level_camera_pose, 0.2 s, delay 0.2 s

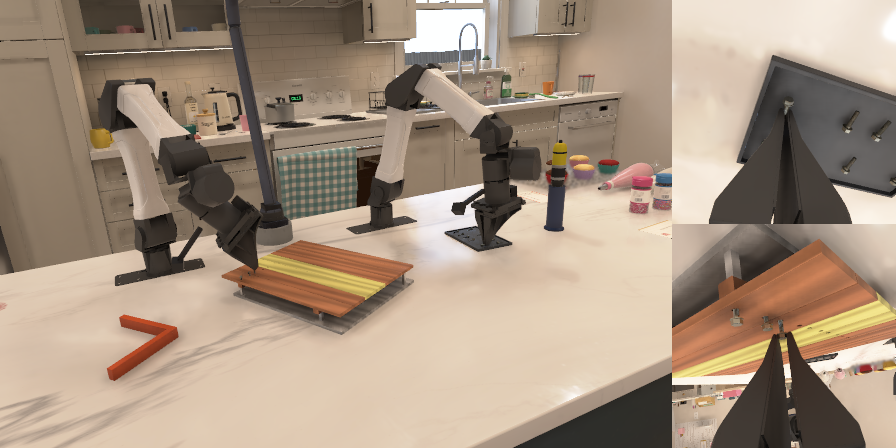R -194 353 878, 64 73 26, -36 -1 93, 6. L 331 396 1045, 12 99 6, -44 0 90, 2. Camera 412, -2 30 95, 100 7 0
R451588470564573526464499593006 L583599511512599506456500590002

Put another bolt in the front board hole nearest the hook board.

R452589470564573526464498593004 L583599511512599506456500590000
